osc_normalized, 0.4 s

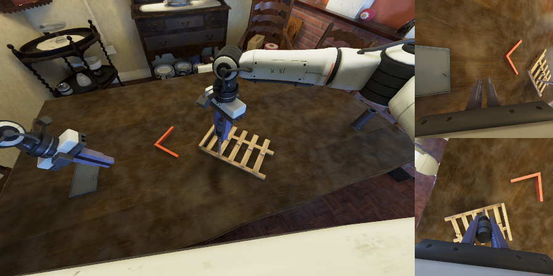R 493 -104 166, 0 -1 -100, 87 50 -1, 29. L 465 317 99, 16 -43 -89, 32 -83 46, 12. Base. Head -7 53. Camera 144 -10 608, 60 -8 -80, -13 -99 0

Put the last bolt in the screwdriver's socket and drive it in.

[0.001, 0.000, 0.002, 0.000, 0.000, 0.000, 1.00, -0.003, 0.303, -0.075, 0.221, 0.327, 0.629, 0.73, 0.000, 0.000, 0.000, 0.000, 0.000]
